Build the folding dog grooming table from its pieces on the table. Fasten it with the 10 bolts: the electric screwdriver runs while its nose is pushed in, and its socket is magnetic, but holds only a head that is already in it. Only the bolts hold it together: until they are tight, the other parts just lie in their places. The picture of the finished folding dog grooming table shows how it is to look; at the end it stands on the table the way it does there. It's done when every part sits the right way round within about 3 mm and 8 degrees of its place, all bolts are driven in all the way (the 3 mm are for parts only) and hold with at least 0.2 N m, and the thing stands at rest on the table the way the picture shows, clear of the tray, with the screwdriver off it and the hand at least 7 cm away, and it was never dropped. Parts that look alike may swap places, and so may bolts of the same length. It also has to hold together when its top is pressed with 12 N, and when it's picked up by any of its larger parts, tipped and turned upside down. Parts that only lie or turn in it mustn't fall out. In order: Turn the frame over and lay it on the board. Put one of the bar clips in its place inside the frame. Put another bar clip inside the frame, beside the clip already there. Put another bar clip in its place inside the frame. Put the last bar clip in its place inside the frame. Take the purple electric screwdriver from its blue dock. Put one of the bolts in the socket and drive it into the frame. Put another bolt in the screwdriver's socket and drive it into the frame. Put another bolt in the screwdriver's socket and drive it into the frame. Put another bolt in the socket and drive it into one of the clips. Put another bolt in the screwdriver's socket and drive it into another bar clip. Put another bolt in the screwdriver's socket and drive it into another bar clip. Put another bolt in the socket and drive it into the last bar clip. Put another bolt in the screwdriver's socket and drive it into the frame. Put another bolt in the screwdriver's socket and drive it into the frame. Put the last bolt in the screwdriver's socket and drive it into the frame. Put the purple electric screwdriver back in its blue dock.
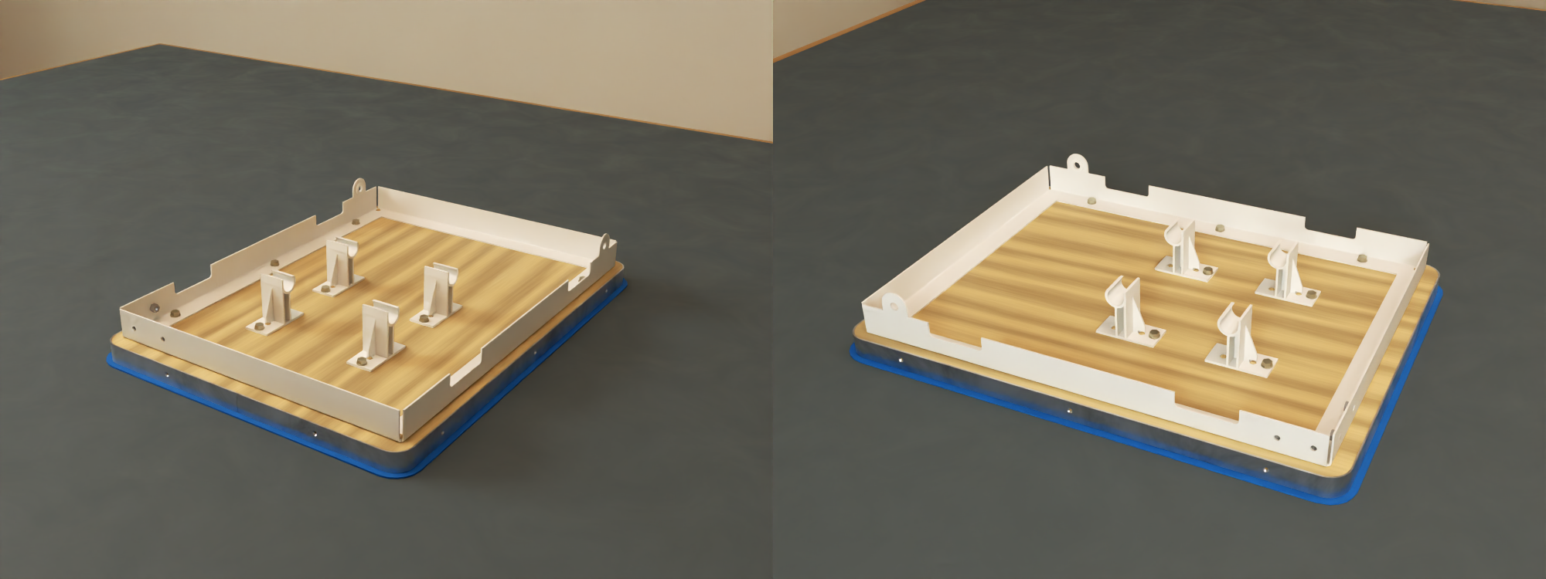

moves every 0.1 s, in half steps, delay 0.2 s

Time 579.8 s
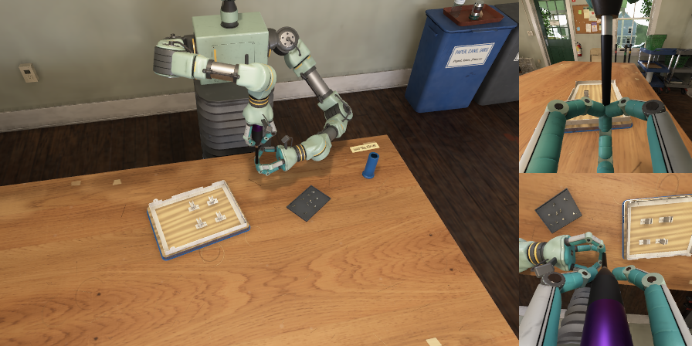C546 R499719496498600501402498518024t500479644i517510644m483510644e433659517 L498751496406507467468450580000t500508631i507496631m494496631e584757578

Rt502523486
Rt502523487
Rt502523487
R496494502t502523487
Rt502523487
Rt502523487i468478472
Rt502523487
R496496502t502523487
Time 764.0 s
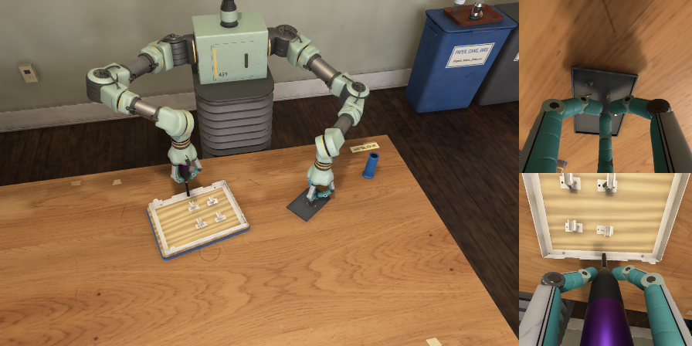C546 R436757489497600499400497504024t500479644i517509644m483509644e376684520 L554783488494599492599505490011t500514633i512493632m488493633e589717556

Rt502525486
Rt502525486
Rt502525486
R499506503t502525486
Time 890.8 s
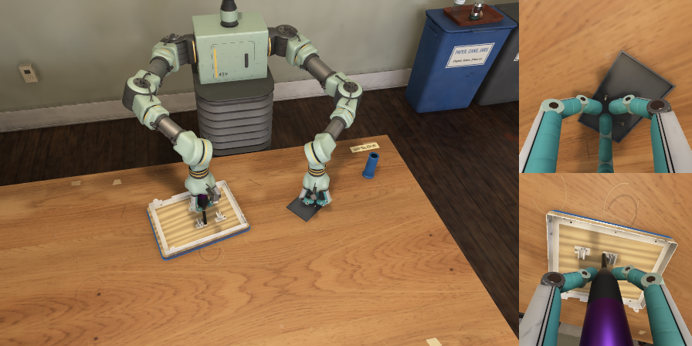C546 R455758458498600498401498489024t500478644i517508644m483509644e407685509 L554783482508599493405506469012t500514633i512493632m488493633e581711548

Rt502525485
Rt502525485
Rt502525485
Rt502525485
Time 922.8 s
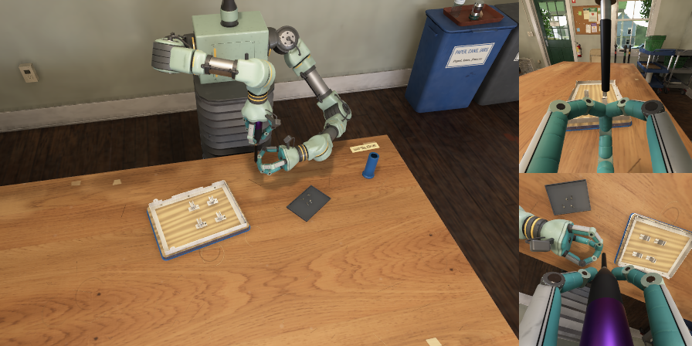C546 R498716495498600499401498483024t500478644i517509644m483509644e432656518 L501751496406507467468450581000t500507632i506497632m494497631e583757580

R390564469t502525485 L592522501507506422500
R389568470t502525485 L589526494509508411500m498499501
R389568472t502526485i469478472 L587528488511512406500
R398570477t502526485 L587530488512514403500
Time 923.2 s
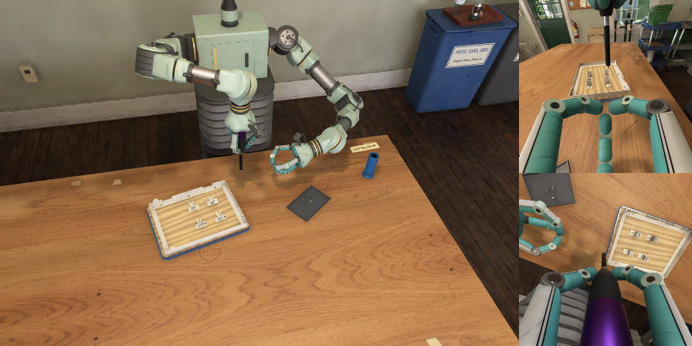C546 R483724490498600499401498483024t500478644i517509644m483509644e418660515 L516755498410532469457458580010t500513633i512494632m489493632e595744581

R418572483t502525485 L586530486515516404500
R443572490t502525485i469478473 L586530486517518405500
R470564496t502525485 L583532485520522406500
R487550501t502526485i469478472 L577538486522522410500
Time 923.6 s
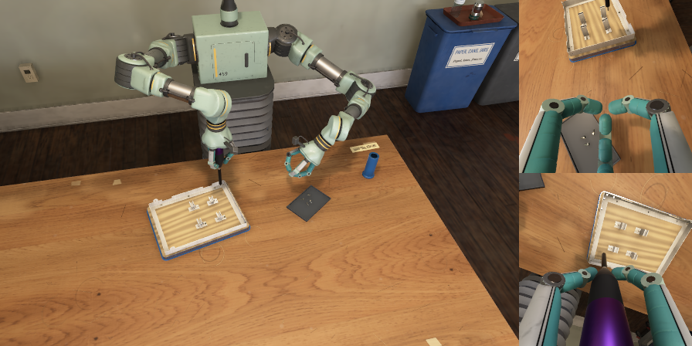C546 R466737485498600499401498483024t500478644i517509644m483509644e402668514 L532763497440577479446480582011t500514633i512493633m488493633e599723571

R497532503t502526485 L563552490519518424500
R500516504t502525485 L543562494516514443500
R500506504t502525485 L523564498
R502500504t502525485 L507554501
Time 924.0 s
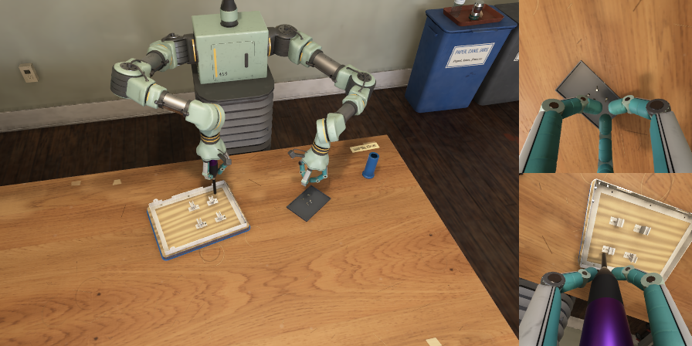C546 R462748484498600499401498483024t500478644i517509644m483509644e399674512 L547770494486599495450497587011t500514633i512493633m488493633e592708558

Rt502526485 L502540504
Rt502526485 L497524503
R501496502t502525485 L496512502
Rt502525485 L496504502
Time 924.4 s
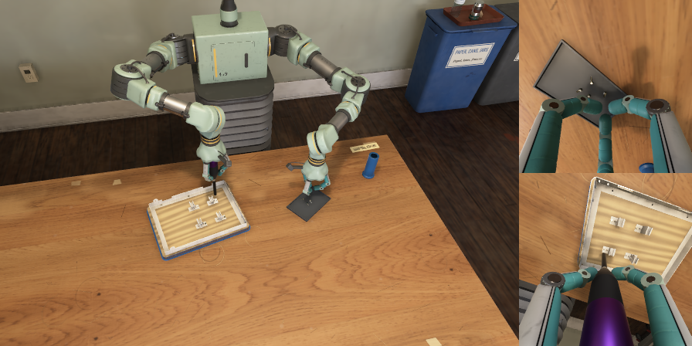C546 R462749485498600499401498483024t500478644i517509644m483509644e399675512 L551781494500600500453500588011t500514633i512493633m488493633e588710554

Rt502525485
Rt502526485 L499498503
Rt502526485
Rt502525485
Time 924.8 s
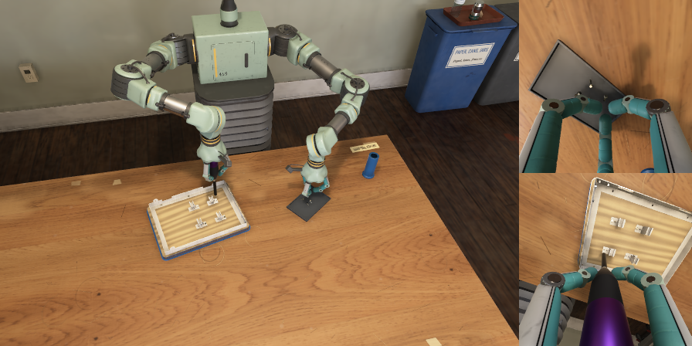C546 R462749484498600499401498483024t500478644i517509644m483509644e400675512 L551782494499600500453500588011t500514633i512493633m488493633e588711553

Rt502525485 L499498503
Rt502525485
Rt502526485
Rt502526485
Rt502525485
Rt502525485
Rt502525485
Rt502526485
Rt502526485
Rt502525485
Rt502525485
Rt502525485
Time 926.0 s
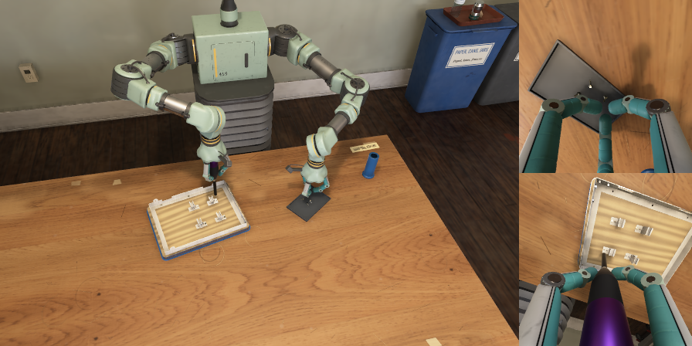C546 R462749485498600499401498483024t500478644i517509644m483509644e400675512 L551783494499600500453500588011t500514633i512493633m488493633e588711553

Rt502526485
Rt502526485
Rt502525485
Rt502525485
Rt502525485
Rt502526485
Rt502526485
Rt502525485
Rt502525485
Rt502525485
Rt502526485
Rt502526485
Rt502525485
Rt502525485
Rt502525485
Rt502526485
Rt502526485
Rt502525485
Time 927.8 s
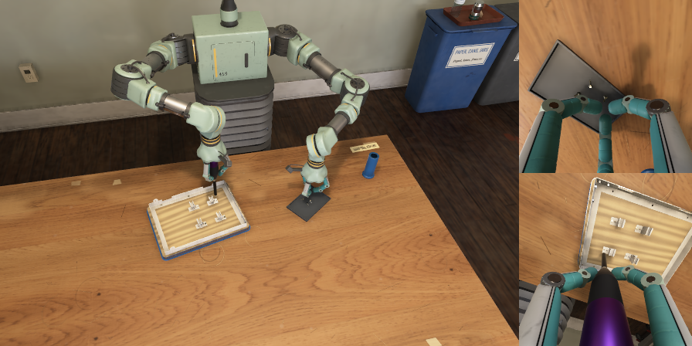C546 R462749485498600499401498483024t500478644i517509644m483509644e400675512 L551783494499600500453500588011t500514633i512493633m488493633e588711553

Rt502525485
Rt502525485
Rt502526485
Rt502526485
Rt502525485
Rt502525485
Rt502525485
Rt502526485
Rt502526485
Rt502525485
Rt502525485
Rt502525485
Rt502526485
Rt502526485
Rt502525485
Rt502525485
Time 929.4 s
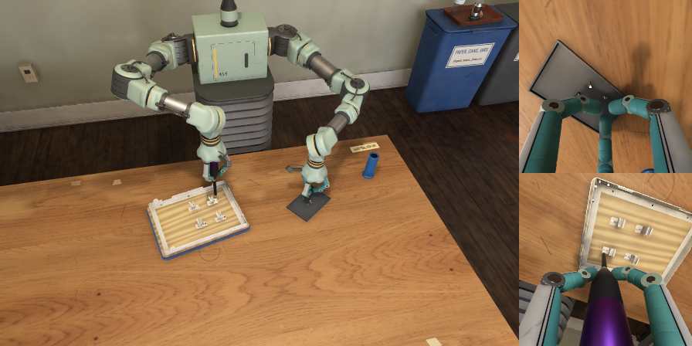C546 R462749485498600499401498483024t500478644i517509644m483509644e400675512 L551783494499600500453500588011t500514633i512493633m488493633e588711553

Rt502525485
Rt502526485
Rt502526485
Rt502525485
Rt502525485
Rt502525485
Rt502526485
Rt502526485
Rt502525485
Rt502525485
Rt502525485
Rt502526485
Rt502526485
Rt502525485
Rt502525485
Rt502525485
Rt502526485
Rt502526485
Rt502525485
Rt502525485
Rt502525485
Rt502526485
Rt502526485
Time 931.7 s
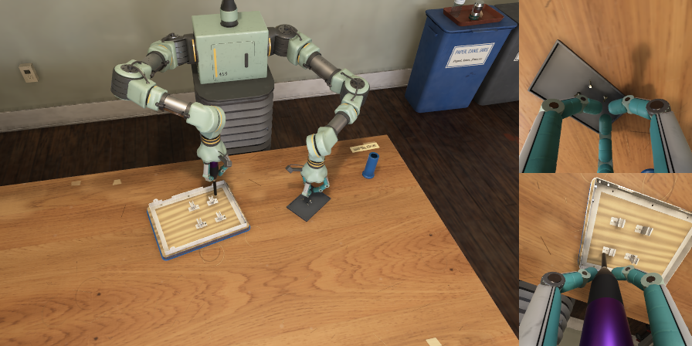C546 R462749485498600499401498483024t500478644i517509644m483509644e400675512 L551783494499600500453500588011t500514633i512493633m488493633e588711553

Rt502525485
Rt502525485i470478473
Rt502525485
Rt502526485i469478472
Rt502526485
Rt502525485
Rt502525485i470478473
Rt502525485
Rt502526485i469478472
Rt502526485
Rt502525485
Rt502525485i470478473
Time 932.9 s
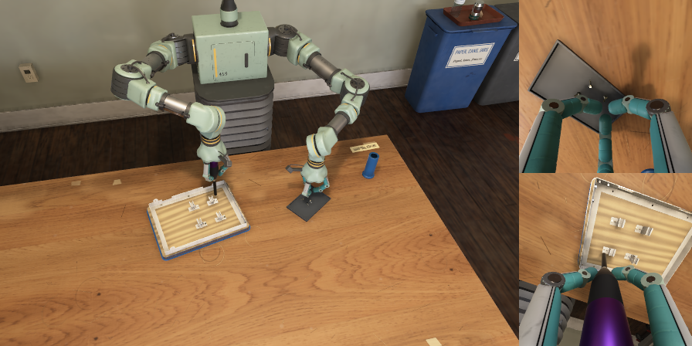C546 R462749485498600499401498483024t500478644i517509644m483509644e400675512 L551783494499600500453500588011t500514633i512493633m488493633e588711553

Rt502525485
Rt502526485i469478472
Rt502526485
Rt502525485
Rt502525485i470478473
Rt502525485
Rt502526485i469478472
Rt502526485
Rt502525485
Rt502525485i470478473
Rt502525485
Rt502526485i469478472
Rt502525485
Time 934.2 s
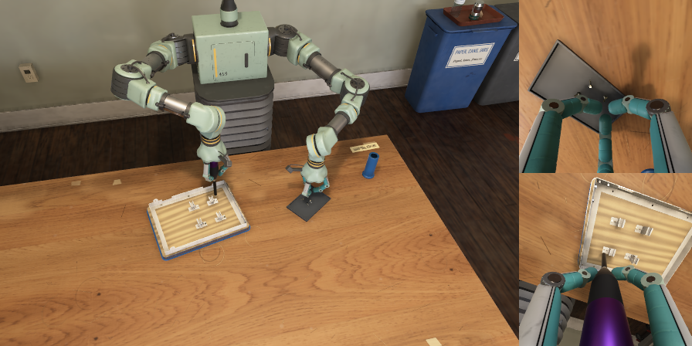C546 R462749485498600499401498483024t500478644i517509644m483509644e400675512 L551783494499600500453500588011t500514633i512493633m488493633e588711553

Rt502525485
Rt502525485
Rt502526485
Rt502526485
R499496503t502525485
R498500501t502525485i470478473
R500504500t502525485
R500508500t502525485i469478472
R501510502t502525485
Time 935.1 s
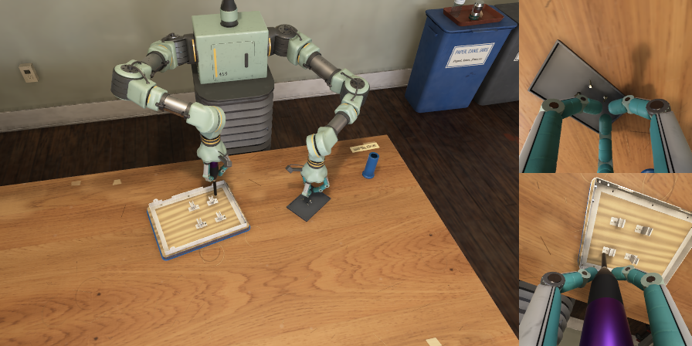C546 R462750484498600499401498483024t500478644i517509644m483509644e400675512 L551783494499600500453500588011t500514633i512493633m488493633e588711553

R499512503t502525485
R500514504t502525485
R502518504t502525485
R501516502t502525485
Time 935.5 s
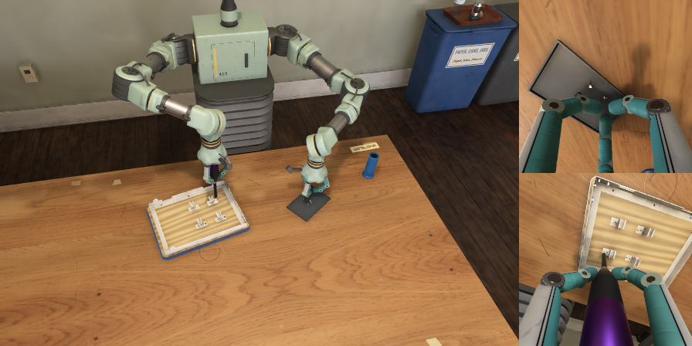C546 R462752484498600499401498483024t500478644i517509644m483509644e400677512 L551783494499600500453500588011t500514633i512493633m488493633e588711553

R501510502t502525485
Rt502526485
Rt502525485
Rt502525485i470478473
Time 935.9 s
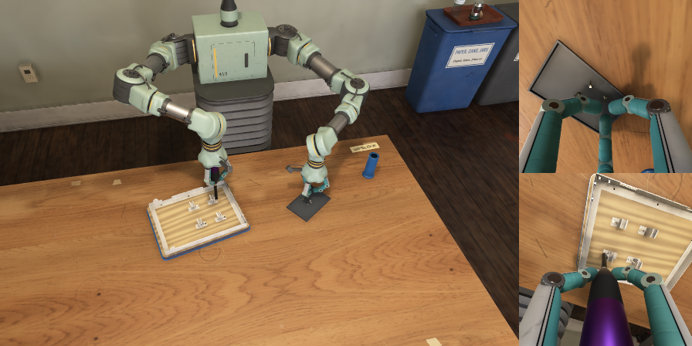C546 R463755484498600499401498483024t500478644i517509644m483509644e400678511 L551783494499600500453500588011t500514633i512493633m488493633e588711553

Rt502525485
Rt502525485i469478472
Rt502525485
Rt502525485
Rt502525485
Rt502525485
Rt502525485
Rt502525485
Rt502525485
Rt502525485
R499498503t502525485
Rt502525485
R497496503t502525485
Rt502525485i470478473
Rt502525485
R497496503t502526485i469478472
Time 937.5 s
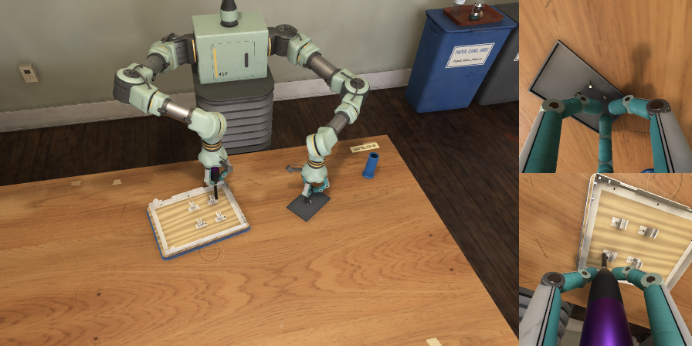C546 R463755484498600499401497483024t500478644i517509644m483509644e400678511 L551783494499600500453500588011t500514633i512493633m488493633e588711553

Rt502526485
R495496502t502526485
Rt502525485i470478473
Rt502526485
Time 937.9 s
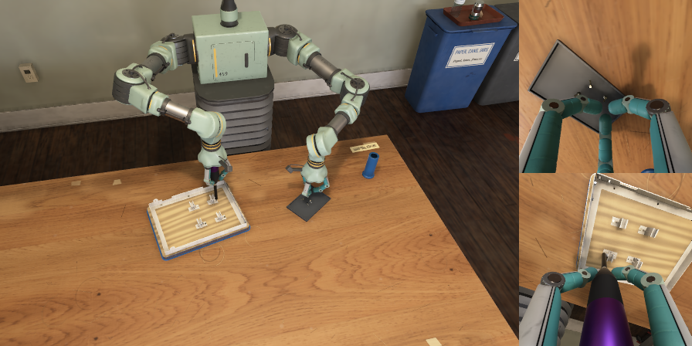C546 R462755484498600499401498483024t500478644i517508644m483508644e400678511 L551783494499600500453500588011t500514633i512493633m488493633e588711553

R500498500t502526485i469478472
R502498499t502526485
R502498499498500501500t502526485
R503498501t502525485
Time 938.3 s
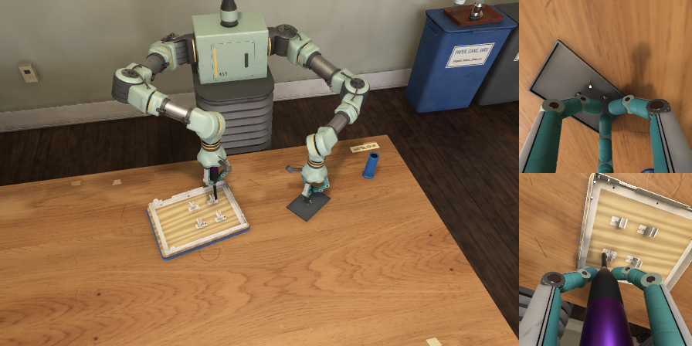C546 R462755484498600499401498483024t500478644i517508644m483508644e399678511 L551783494499600500453500588011t500514633i512493633m488493633e588711553

R502498504t502525485
Rt502525485
R500498504t502525485i470478473
R498498505t502525485
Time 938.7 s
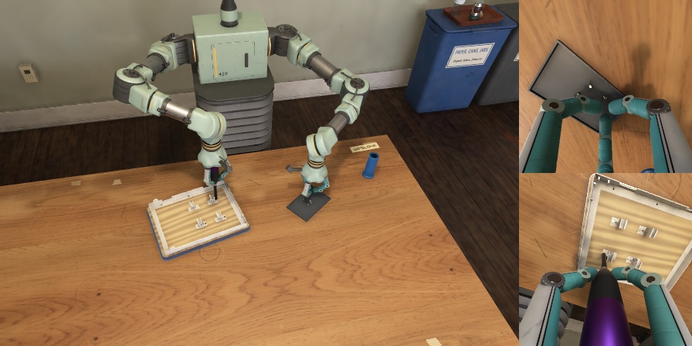C546 R462755484498600498401497483024t500478644i517509644m483508644e400678511 L551783494499600500453500588011t500514633i512493633m488493633e588711553

R495498504t502525485
R496498502t502525485
Rt502526485
Rt502526485i469478472m522488485
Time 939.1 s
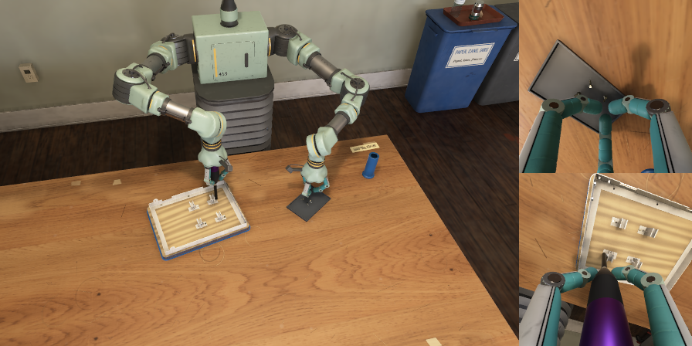C546 R462755485498600498401497483024t500478644i517508644m483508644e400678511 L551783494499600500453500588011t500514633i512493633m488493633e588711553

Rt502526485
Rt502526485
Rt502526485i470478473
Rt502526485
Rt502526485
Rt502526485i469478472
Rt502525485
Rt502526485
Rt502526485i470478473
Rt502526485
Rt502526485
R498494501t502525485i469478472
R498490501t502525485
R499488503t502526485i470478473
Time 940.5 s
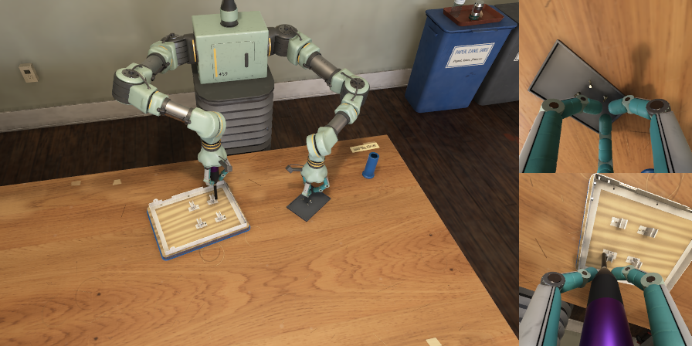C546 R462755484498600498401498483024t500478644i517508644m483508644e400678511 L551783494499600500453500588011t500514633i512493633m488493633e588711553

Rt502525485
R502496504t502525485
R502504504t502525485
Rt502525485
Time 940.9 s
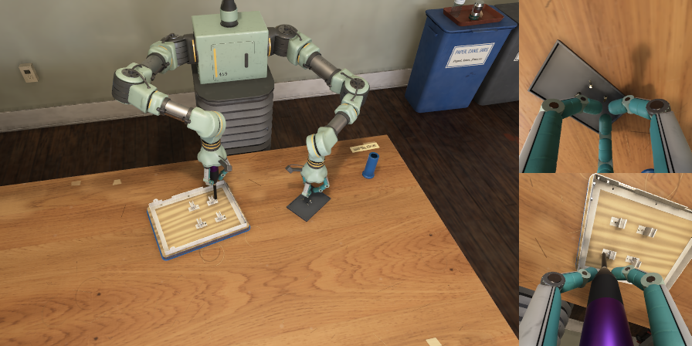C546 R462754484498600498401497483024t500478644i517508644m483509644e400678511 L551783494499600500453500588011t500514633i512493633m488493633e588711553

Rt502525485
Rt502525485
Rt502525485
Rt502525485
Rt502525485
Rt502525485
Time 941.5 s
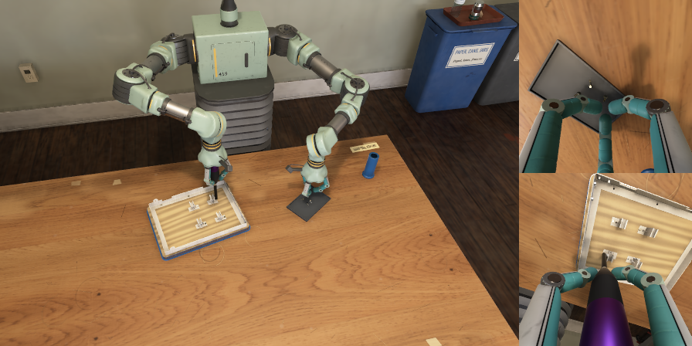C546 R462755484498600498401497483024t500478644i517508644m483509644e400678511 L551783494499600500453500588011t500514633i512493633m488493633e588711553

Rt502525485
Rt502525485m522487485
Rt502525485
Rt502525485
Rt502525485
Rt502525485
Rt502525485
Rt502525485
R498498501t502525485
Rt502525485
Rt502525485
R497498503t502525485i469478472
Rt502525485
Rt502525485
R496498502t502526485i470478473
R497498499t502526485
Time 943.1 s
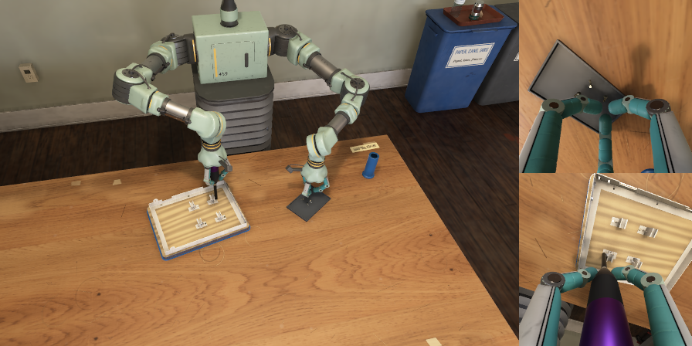C546 R462755484498600498401498483024t500478644i517508644m483508644e400678511 L551783494499600500453500588011t500514633i512493633m488493633e588711553

Rt502526485i469478472
R499498498t502525485
R500498500t502525485
R503496501t502526485
R502496504t502526485
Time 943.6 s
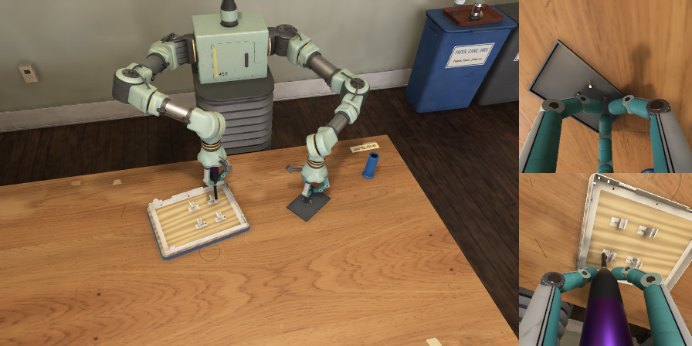C546 R462755484498600498401498483024t500478644i517508644m483508644e400679511 L551783494499600500453500588011t500514633i512493633m488493633e588711553

R502498504t502525485i470478473
R501498506t502525485i470478474
R498498505t502525485
R496496506t502525485i470478473
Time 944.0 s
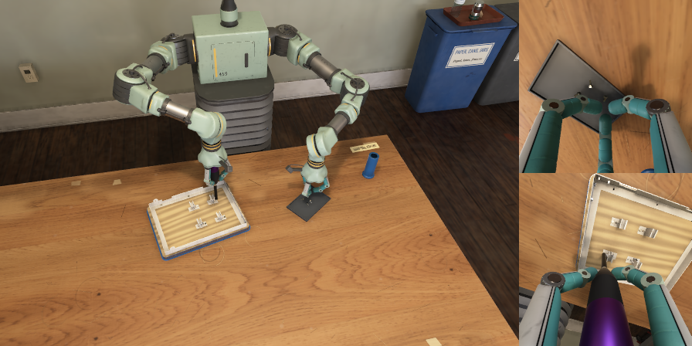C546 R462755484498600498401497483024t500478644i517508644m483508644e400678511 L551783494499600500453500588011t500514633i512493633m488493633e588711553

R495494502t502525485i469478472
Rt502525485
R497496499t502525485i470478473
R499496498t502526485
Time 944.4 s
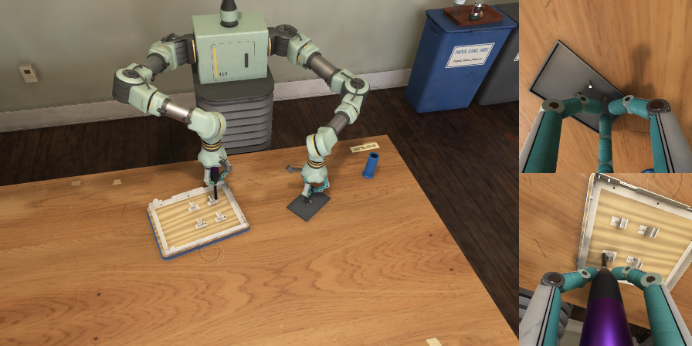C546 R462755485498600498401497483024t500478644i517508644m483508644e400679511 L551783494499600500453500588011t500514633i512493633m488493633e588711553

R501496497t502526485i469478472
R502496499t502526485
R501498502t502525485
R500498504t502525485i470478473
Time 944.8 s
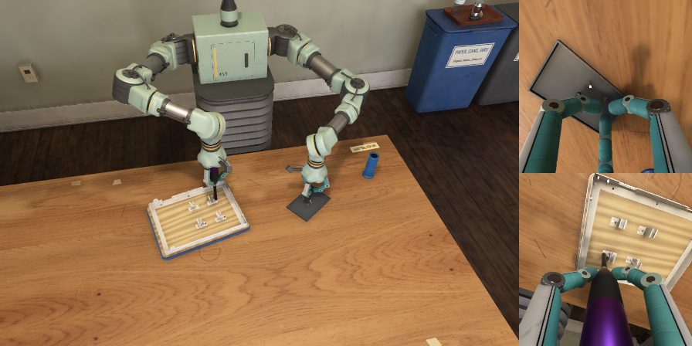C546 R462755484498600498401498483024t500478644i517508644m483508644e400679511 L551783494499600500453500588011t500514633i512493633m488493633e588711553

Rt502525485
Rt502525485
Rt502525485
Rt502525485i469478472
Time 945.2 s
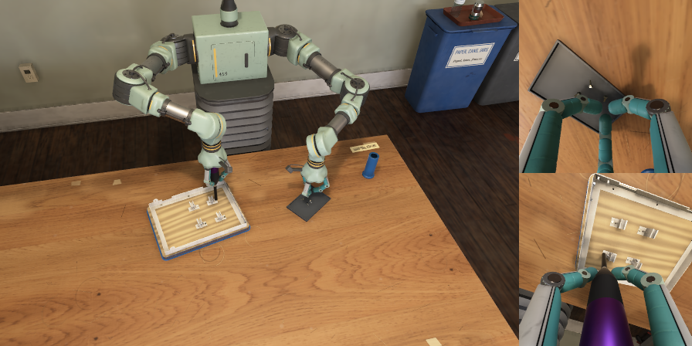C546 R462755484498600498401497483024t500478644i517508644m483508644e400679511 L551783494499600500453500588011t500514633i512493633m488493633e588711553

Rt502525485
Rt502525485i469478473
Rt502525485i470478473
Rt502525485
Rt502525485
Rt502525485i469478472
Rt502525485
R500496504t502525485i469478473
R500500504t502525485i470478473
R499506503t502525485
R499508503t502525485
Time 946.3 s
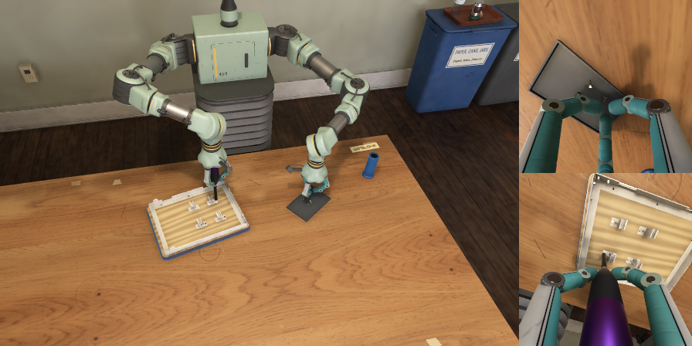C546 R462755484498600498401497483024t500478644i517508644m483508644e400679511 L551783494499600500453500588011t500514633i512493633m488493633e588711553

R498506501t502525485i469478472
R498508501t502525486
Rt502525485
Rt502525485
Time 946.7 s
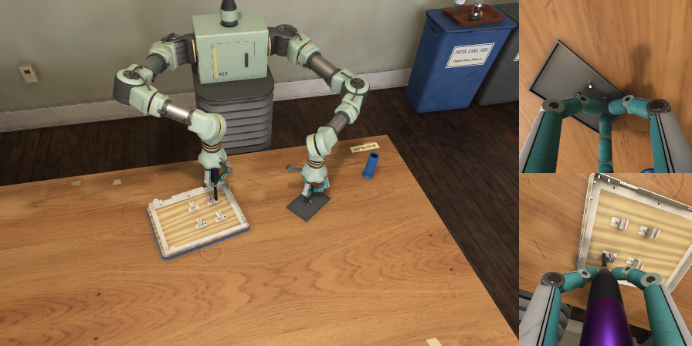C546 R462756484498600498401497483024t500478644i517508644m483508644e400679511 L551783494499600500453500588011t500514633i512493633m488493633e588711553

R499506503t502525485
Rt502525485
Rt502525485
R498506501t502525486
